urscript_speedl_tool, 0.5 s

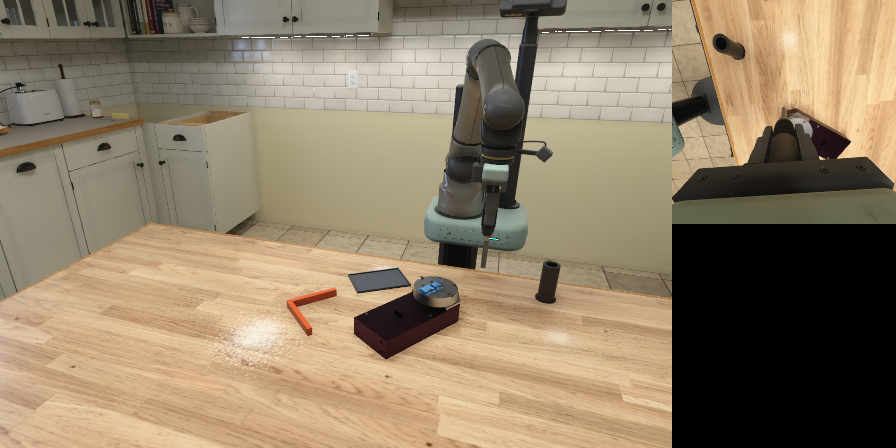R 325 356 888, 0 100 0, -34 0 -94, 30. Base. Camera 608, -1 38 92, 100 2 0

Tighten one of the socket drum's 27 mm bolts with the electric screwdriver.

speedl(in_tool([-0.119, 0.098, 0.058, 0.00, 0.00, 0.00]), a=5)
rq_move(254)
set_base([0.000, 0.000, 0.000])
